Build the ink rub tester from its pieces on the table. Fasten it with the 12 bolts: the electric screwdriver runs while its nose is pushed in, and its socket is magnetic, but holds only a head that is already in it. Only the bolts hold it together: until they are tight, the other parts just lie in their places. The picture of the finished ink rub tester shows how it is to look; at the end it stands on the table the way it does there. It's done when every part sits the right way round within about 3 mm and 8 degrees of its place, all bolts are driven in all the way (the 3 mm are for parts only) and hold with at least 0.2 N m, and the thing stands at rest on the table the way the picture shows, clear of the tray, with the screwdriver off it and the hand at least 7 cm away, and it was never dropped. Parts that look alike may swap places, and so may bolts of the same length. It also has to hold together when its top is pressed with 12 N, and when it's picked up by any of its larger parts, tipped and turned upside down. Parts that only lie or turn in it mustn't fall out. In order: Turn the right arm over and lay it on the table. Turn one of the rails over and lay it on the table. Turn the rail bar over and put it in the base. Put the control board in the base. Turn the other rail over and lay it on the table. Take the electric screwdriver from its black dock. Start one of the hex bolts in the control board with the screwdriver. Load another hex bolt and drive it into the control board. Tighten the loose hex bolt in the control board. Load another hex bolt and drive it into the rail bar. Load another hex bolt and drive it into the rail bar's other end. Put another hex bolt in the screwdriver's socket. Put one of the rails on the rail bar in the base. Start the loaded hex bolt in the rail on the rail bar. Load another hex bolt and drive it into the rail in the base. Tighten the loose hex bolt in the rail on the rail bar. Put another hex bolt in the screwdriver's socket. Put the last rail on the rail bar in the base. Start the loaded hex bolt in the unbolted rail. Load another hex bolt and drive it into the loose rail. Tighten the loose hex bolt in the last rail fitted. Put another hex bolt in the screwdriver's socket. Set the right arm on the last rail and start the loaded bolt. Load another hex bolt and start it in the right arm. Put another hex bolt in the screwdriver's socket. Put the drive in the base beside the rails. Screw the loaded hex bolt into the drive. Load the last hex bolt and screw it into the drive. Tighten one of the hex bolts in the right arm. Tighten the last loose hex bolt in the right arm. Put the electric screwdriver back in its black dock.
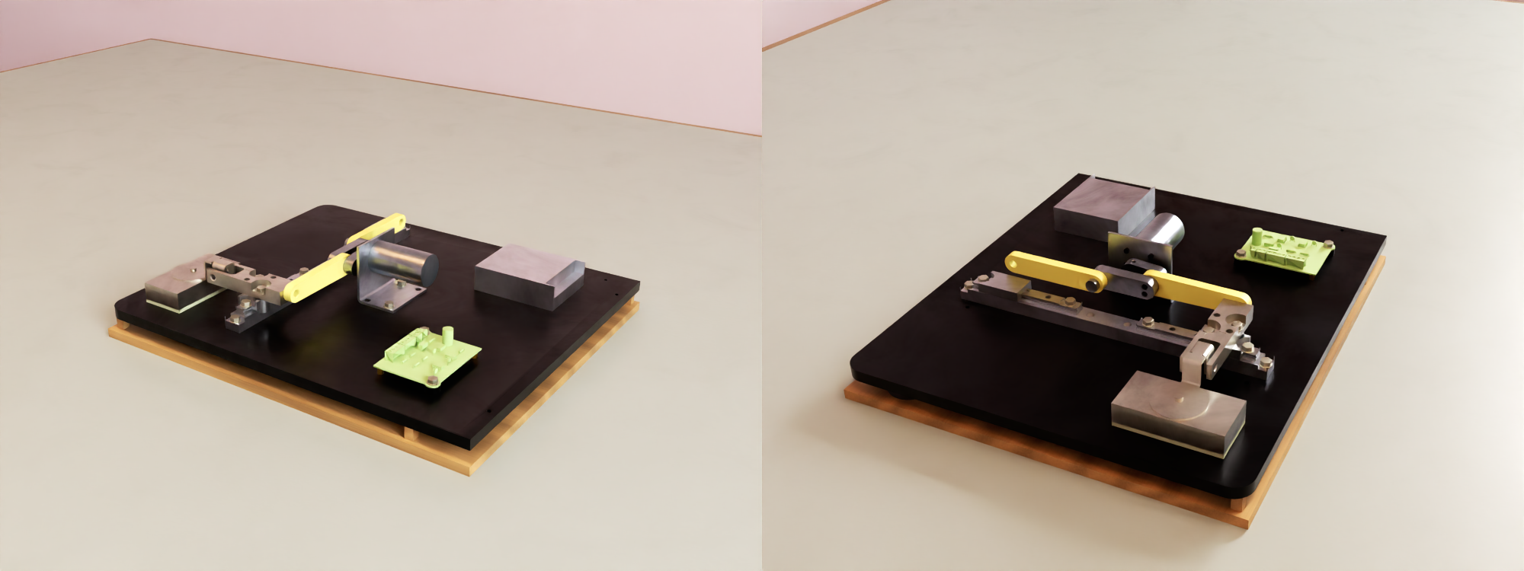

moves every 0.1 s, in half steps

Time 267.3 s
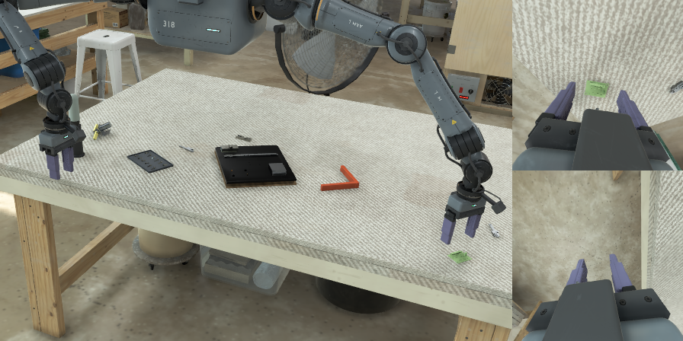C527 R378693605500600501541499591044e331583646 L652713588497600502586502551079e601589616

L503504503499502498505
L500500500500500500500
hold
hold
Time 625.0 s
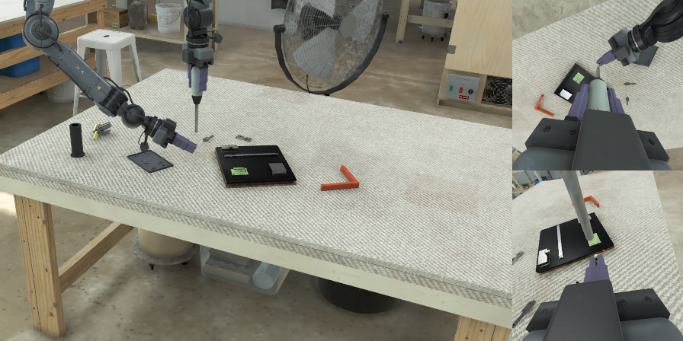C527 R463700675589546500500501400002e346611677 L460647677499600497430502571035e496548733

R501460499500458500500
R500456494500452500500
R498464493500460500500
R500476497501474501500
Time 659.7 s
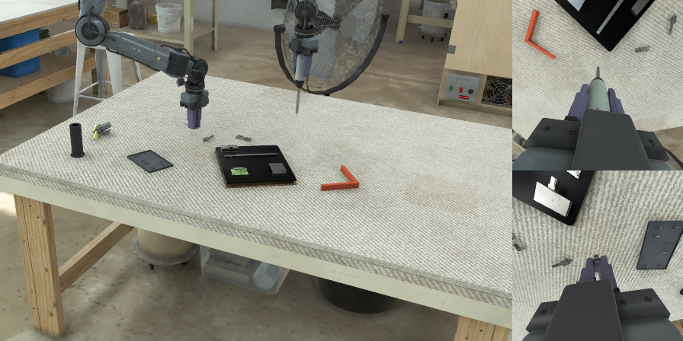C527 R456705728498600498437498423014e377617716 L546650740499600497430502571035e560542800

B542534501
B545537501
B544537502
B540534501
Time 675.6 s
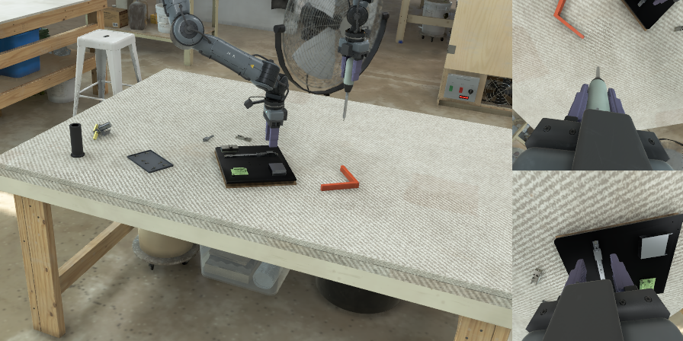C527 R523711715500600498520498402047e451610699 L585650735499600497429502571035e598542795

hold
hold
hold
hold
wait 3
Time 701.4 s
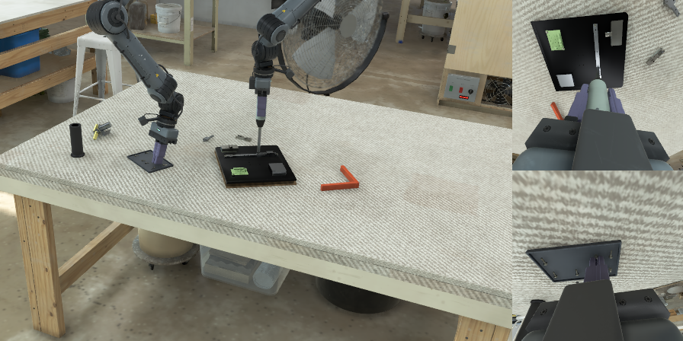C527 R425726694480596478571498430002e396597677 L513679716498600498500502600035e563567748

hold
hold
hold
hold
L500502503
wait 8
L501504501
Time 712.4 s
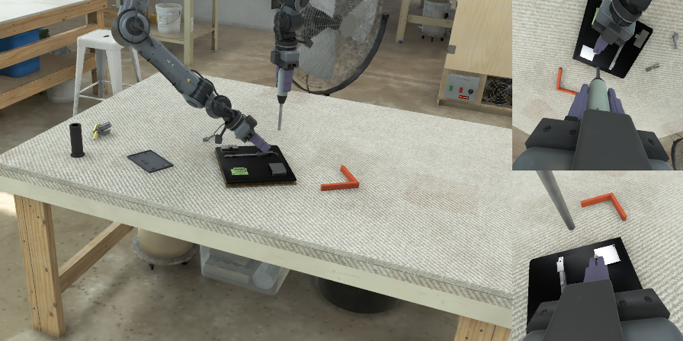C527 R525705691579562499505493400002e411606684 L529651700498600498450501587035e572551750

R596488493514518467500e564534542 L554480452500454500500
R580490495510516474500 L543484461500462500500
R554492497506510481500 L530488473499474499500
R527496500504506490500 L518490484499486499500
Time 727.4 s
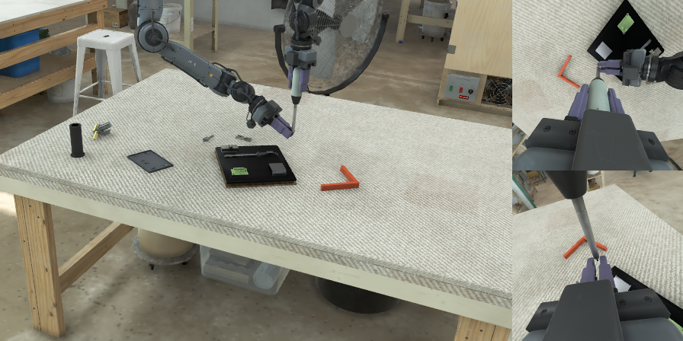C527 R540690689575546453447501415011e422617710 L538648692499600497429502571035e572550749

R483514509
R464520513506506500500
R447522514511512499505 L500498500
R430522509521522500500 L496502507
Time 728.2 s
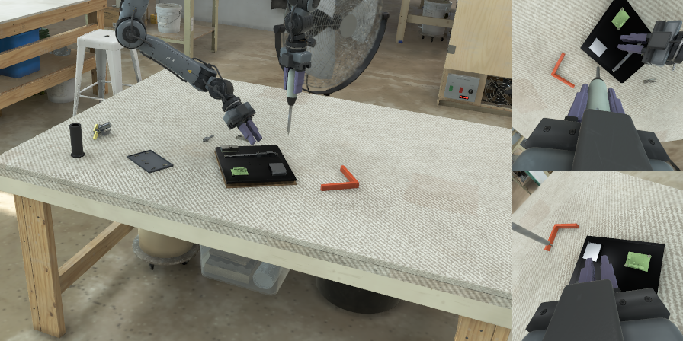C527 R509700692557565449421526445014e404616718 L534652700499600496429502571035e575553752

R398528499541540502500 L465540571
R398526502541540502503 L464544572
R398522505540540501504 L466540567
R401520505540542501500e438474509 L474540552
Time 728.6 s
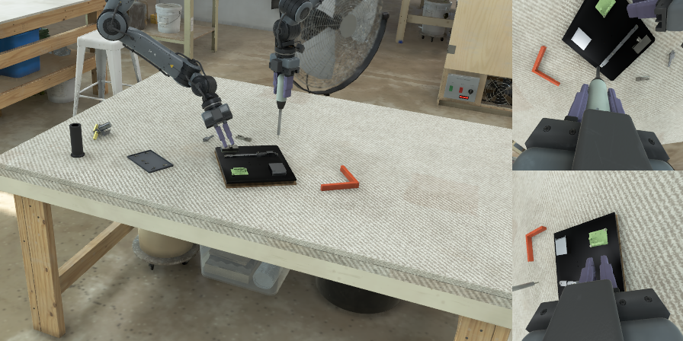C527 R486706693541580457409537481017e389612722 L527662715499600497429502571035e577560758

R401520502541542502505 L482542529
R400518500541540502500 L492534512
R400516503538540502500 L499526504
R401516505538540502500 L501514501
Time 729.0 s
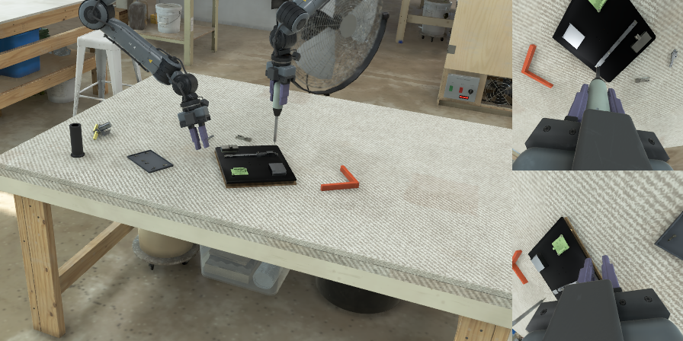C527 R464710695529592473409535522019e376605724 L525669718499600497429502571035e576565759

R404516504541540502503
R404516507543540501500e462470512
R403516514543540501500
R403516514541540502500
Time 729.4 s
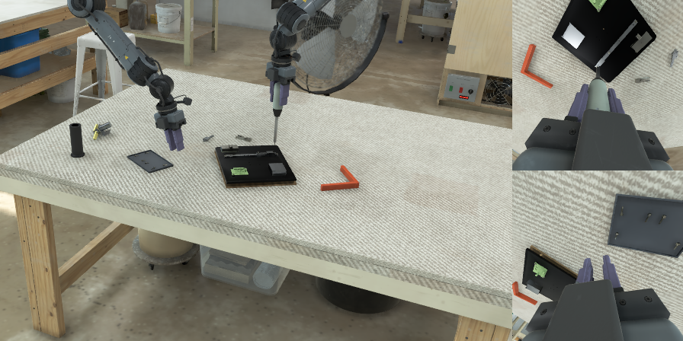C527 R442713698522597495421521558022e367598727 L525669718499600497429502571035e576565759

R404516513540540501500
R414514511537538501500e488490495
R427512509534532501505 L500498500
R448510504524522500500
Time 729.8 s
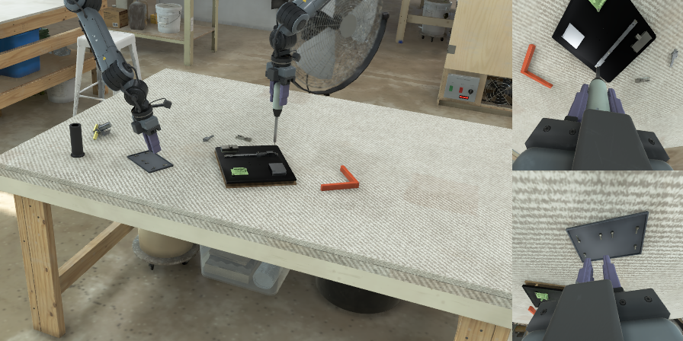C527 R424715700523596514439503580022e364595728 L525669718499600497429502571035e576566759

R469508501516514501500
R486504501
R496500499501502501497
hold
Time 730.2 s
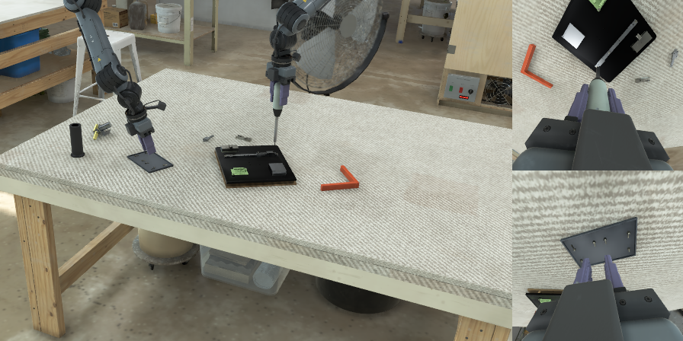C527 R422716701523596518443498582027e364595727 L525669718499600497429502571035e576565759

hold
hold
hold
hold
hold
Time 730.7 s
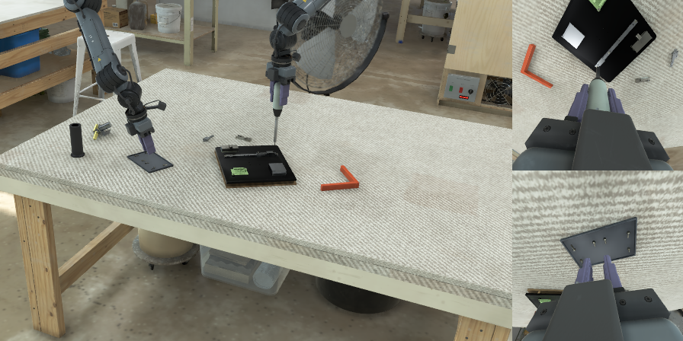C527 R422716701523596518443498582024e364595727 L525669718499600497429502571035e576565759

hold
hold
hold
hold
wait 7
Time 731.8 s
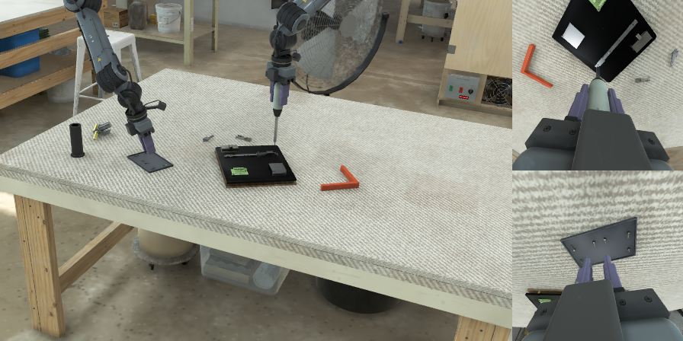C527 R422716701523596518443498582024e364595727 L525669718499600497429502571035e576565759

hold
hold
hold
hold
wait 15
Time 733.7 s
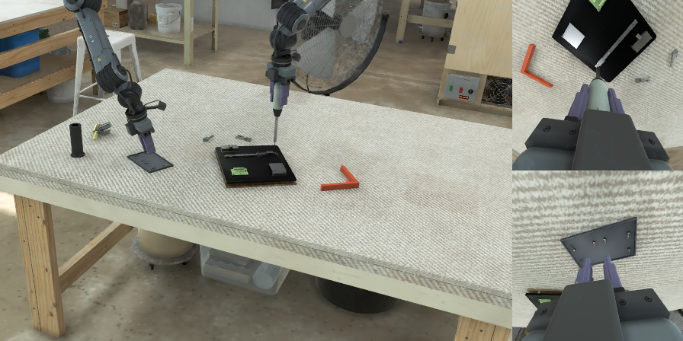C527 R422716701523596518443498582024e364595727 L525669718499600497429502571035e576565759

hold
hold
hold
hold
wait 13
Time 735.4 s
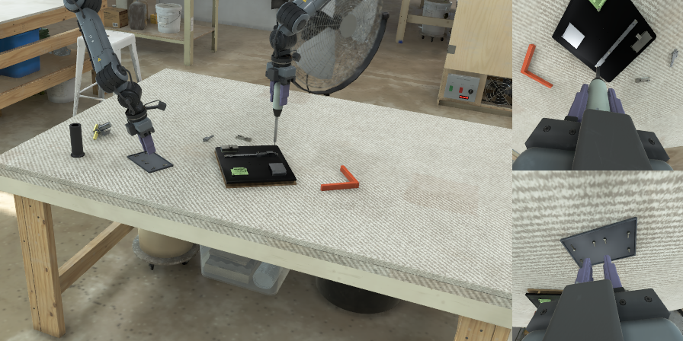C527 R422716701523596518443498582024e364595727 L525669718499600497429502571035e576565759

hold
hold
hold
hold
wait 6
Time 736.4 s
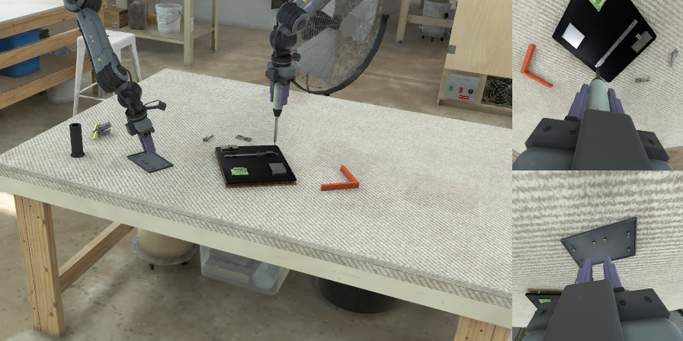C527 R422716701523596518443498582024e364595727 L525669718499600497429502571035e576565759

hold
hold
hold
hold
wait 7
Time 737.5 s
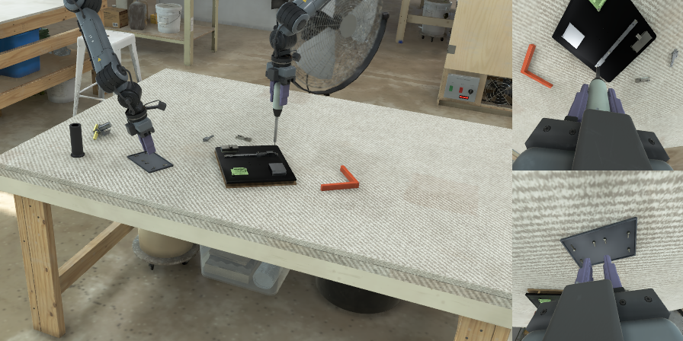C527 R422716701523596518443498582024e364595727 L525669718499600497429502571035e576565759

hold
hold
hold
hold
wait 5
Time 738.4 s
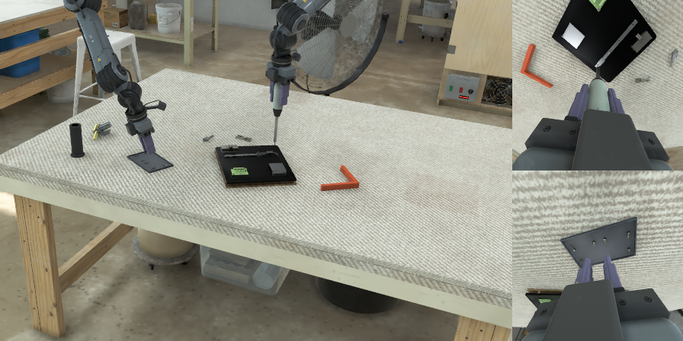C527 R422716701523596518443498582024e364595727 L525669718499600497429502571035e576565759

hold
hold
hold
hold
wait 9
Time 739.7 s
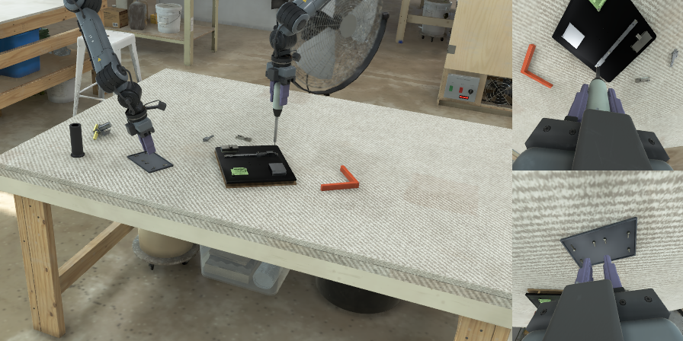C527 R422716701523596518443498582024e364595727 L525669718499600497429502571035e576565759

hold
hold
hold
hold
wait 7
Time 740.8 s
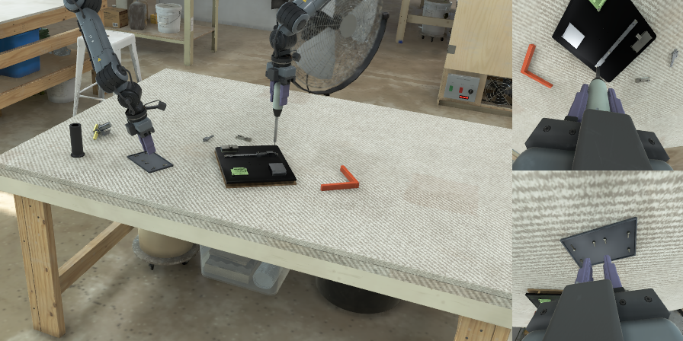C527 R422716701523596518443498582024e364595727 L525669718499600497429502571035e576565759

hold
hold
hold
hold
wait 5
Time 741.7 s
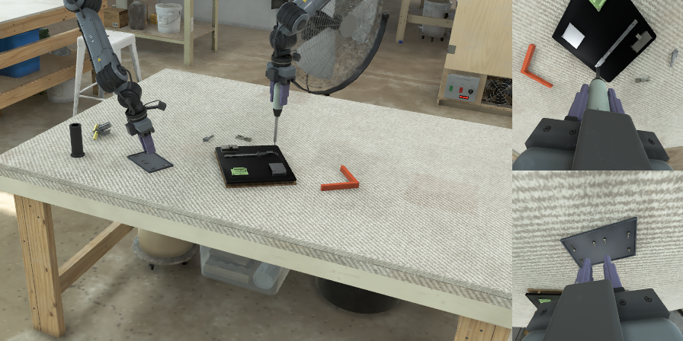C527 R422716701523596518443498582024e364595727 L525669718499600497429502571035e576565759

hold
hold
hold
hold
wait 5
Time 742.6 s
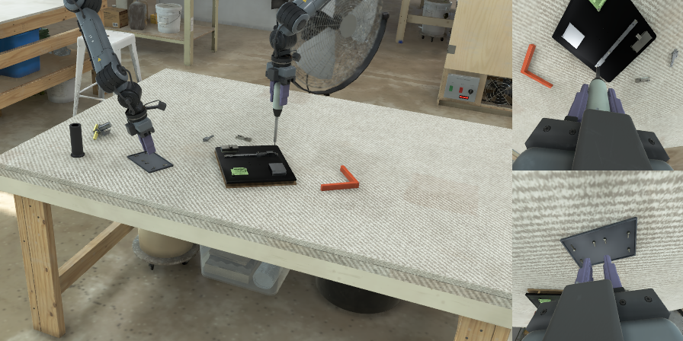C527 R422716701523596518443498582024e364595727 L525669718499600497429502571035e576565759

hold
R500502500500500500494
R500508500 L500504500
R501518501500498500485 L500514503
R503528500500496500500 L500522503e494506497
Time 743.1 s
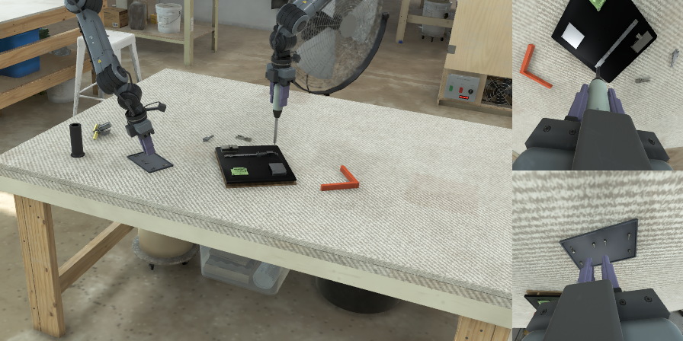C527 R422718701523596518443498582011e366596726 L525671718499600497429502571035e575566760

R500536497500494500500 L501524501
R498532496 L503520500
R501520499 L501516501
R501510499
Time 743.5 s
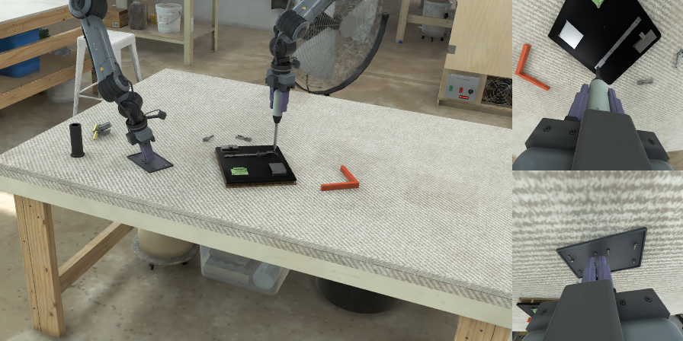C527 R422724701523596519440498580007e370600724 L525676718499600497429502571035e574568759

R499504499
L501498499
hold
hold
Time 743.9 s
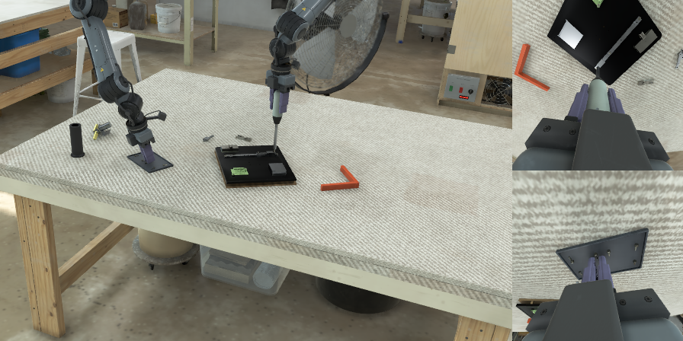C527 R422725700522596519440498580007e370600724 L525676718499600497429502571035e574569759

hold
hold
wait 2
R500502500
R503504500 L500500500
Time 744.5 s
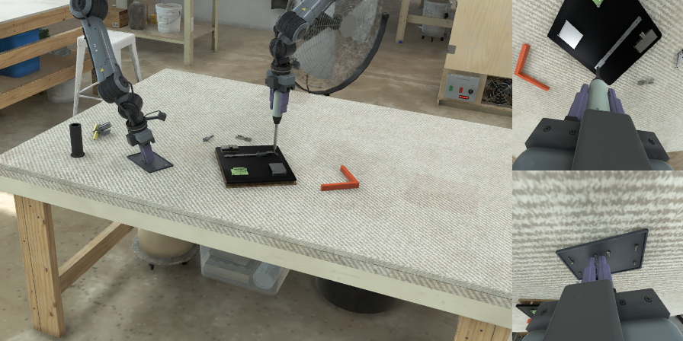C527 R422725700522596519440498580007e370600724 L525676718499600497429502571035e574569759

R503506500 L500502500
L501504501
R500506500
R500506500 L500502500
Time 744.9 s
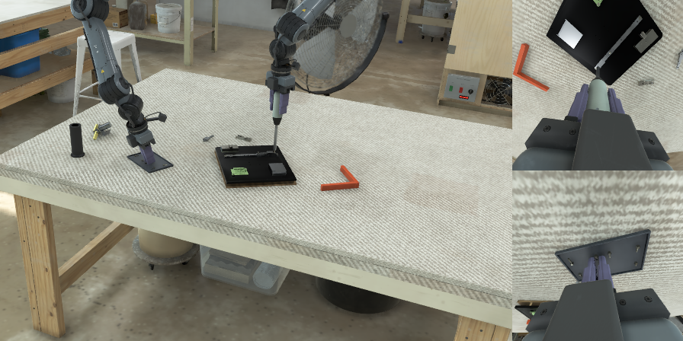C527 R422726700522596519440498580007e371601724 L525677719499600497429502571035e574569760

hold
R500504500
R500504500500500500493
hold
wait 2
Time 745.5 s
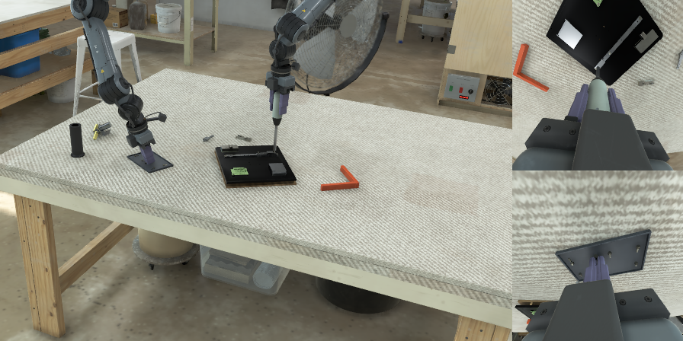C527 R422726700523596519440498580002e371601724 L525678719499600497429502571035e574569760

hold
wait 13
L501498501
hold
L501500501
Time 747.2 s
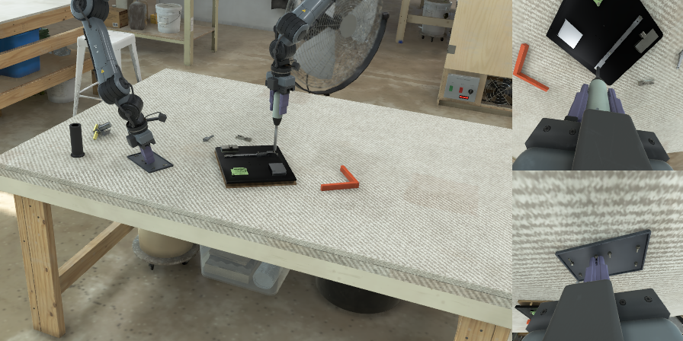C527 R422726700523596519440498580002e371601724 L525678719499600497429502571035e574569760

L501502501
L501502501
L501502499
hold
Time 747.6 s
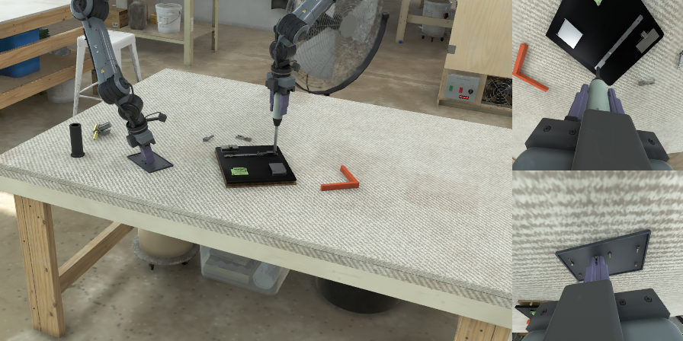C527 R422726700523596519440498580002e371601724 L526678719499600497429502571035e574570760

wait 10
L501498501
hold
hold
L501500501
L500502503
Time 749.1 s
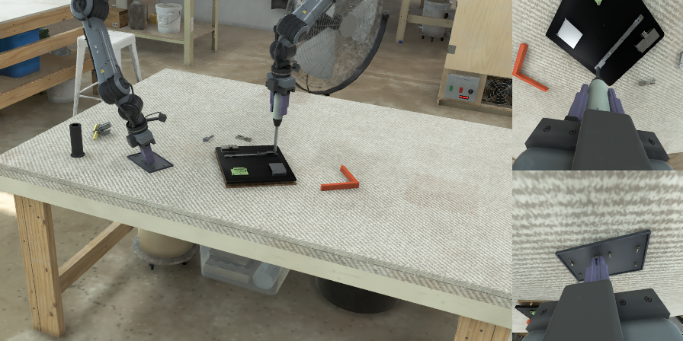C527 R422726700523596519440498580002e371601724 L526679719499600497429502571035e574570760

L500502503
hold
hold
hold
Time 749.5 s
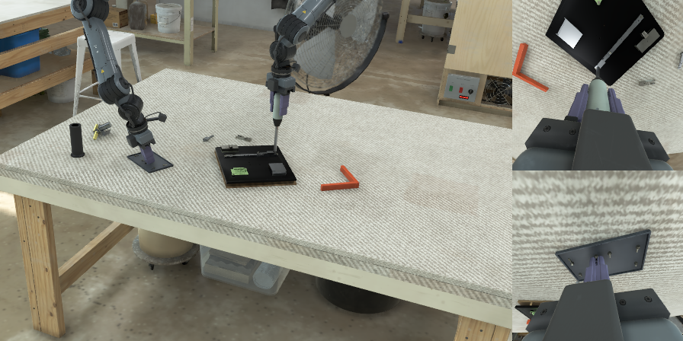C527 R422726700522596519440498580002e371601724 L526679719499600497429502571035e574570760

hold
hold
hold
hold
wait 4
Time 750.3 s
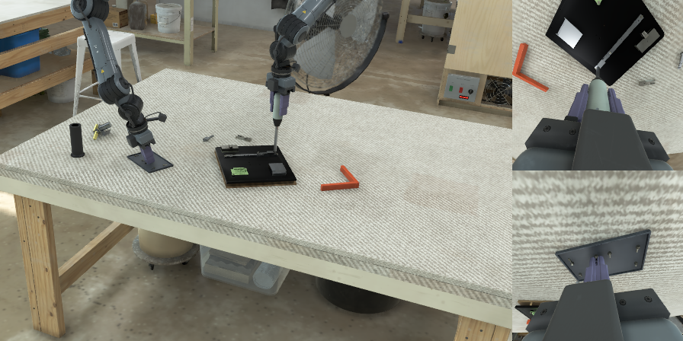C527 R422726700522596519440498580002e371601724 L526679719499600497429502571035e574570760

L500498500
L499496501
L499494499
L500496497
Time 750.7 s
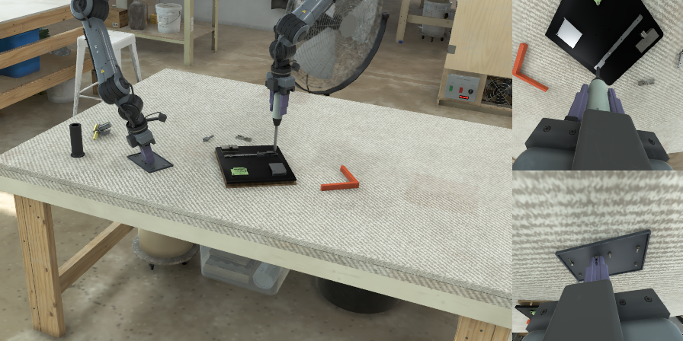C527 R422726700523596519440498580002e371601724 L525678719499600497429502571035e574570760

L501500499
hold
L500502500
hold
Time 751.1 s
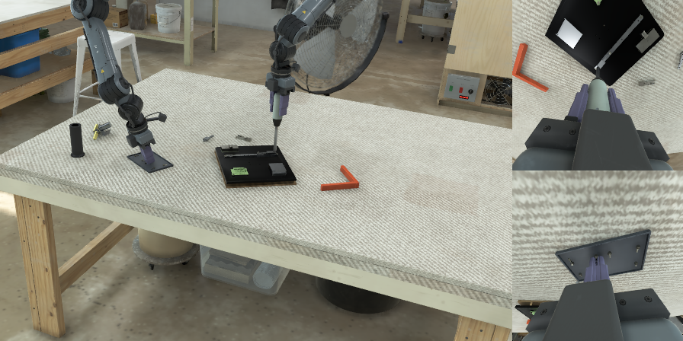C527 R422726700522596519440498580002e371601724 L525679719499600497429502571035e574570760

hold
hold
hold
hold
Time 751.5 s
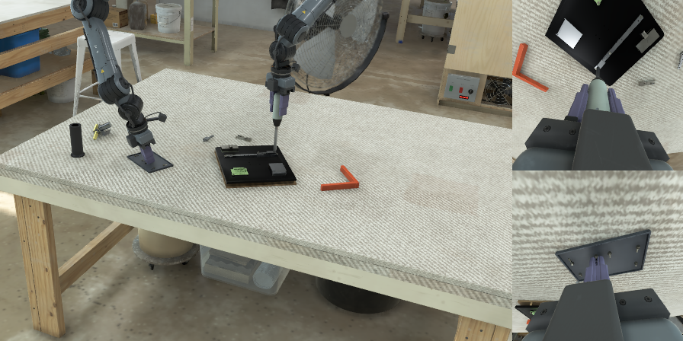C527 R422726700522596519440498580002e371601724 L525679719499600497429502571035e574570760

hold
hold
hold
hold
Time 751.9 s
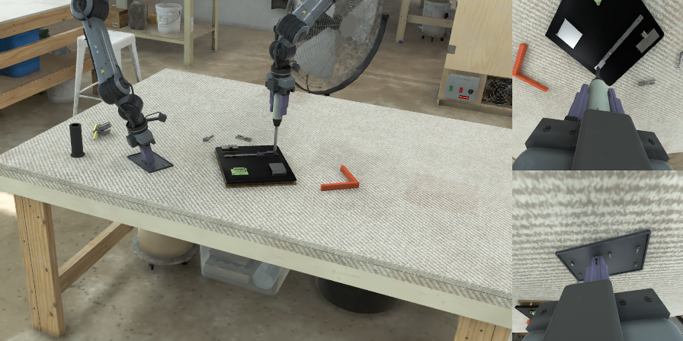C527 R422726700522596519440498580002e371601724 L525679719499600497429502571035e574570760

hold
hold
hold
L500498500
L500494500
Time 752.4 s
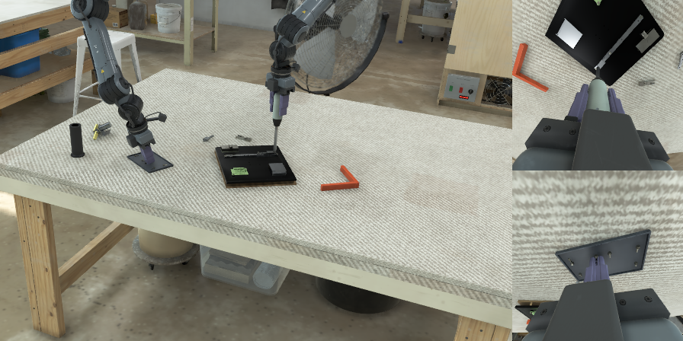C527 R422726700523596519440498580002e371601724 L525679719499600497429502571035e574570760

hold
hold
L503500500
L503502500
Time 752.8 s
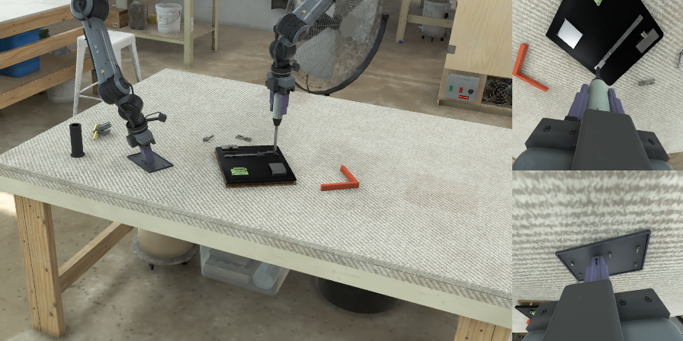C527 R422726700523596519440498580002e371601724 L526678719499600497429502571035e574570760

hold
L500502500
hold
hold
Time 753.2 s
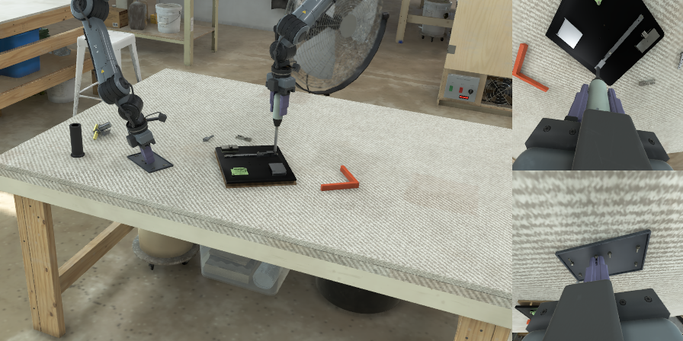C527 R422726700522596519440498580002e371601724 L526679719499600497429502571035e574570760

L500500500
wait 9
L500502500
L500506500
L500508500
L500508500
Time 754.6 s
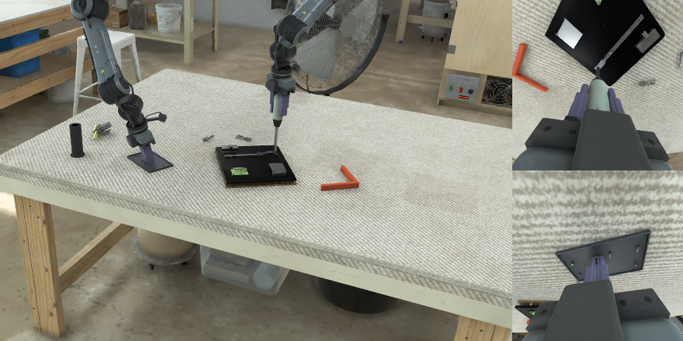C527 R422726700522596519440498580002e371601724 L526679719499600497429501571035e573570760

hold
L501506501
hold
L500506503
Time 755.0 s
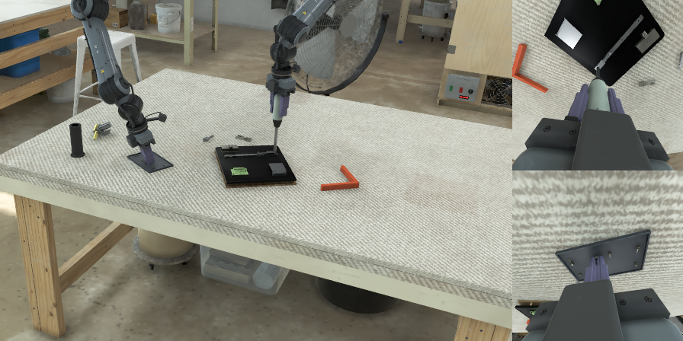C527 R422726700522596519440498580002e371601724 L526679719499600497429501571035e573570760

hold
L500506500
L501506499
L503506500
